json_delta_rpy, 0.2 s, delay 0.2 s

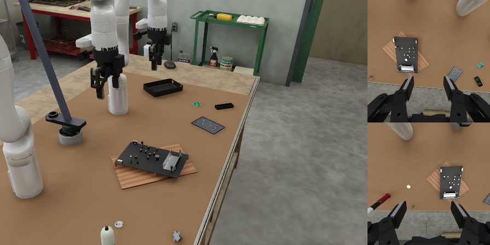R 329 -183 396, 0 0 -100, 0 100 0, 85. L 354 144 383, 0 0 -100, -11 99 0, 60. Camera 830 -972 829, -25 82 -51, 94 33 6

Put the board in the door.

{"left": {"position": {"x": 4.4, "y": 28.9, "z": -19.4}, "rotation": {"roll": 0.1, "pitch": 0.0, "yaw": 14.9}, "grip": 0.72}}
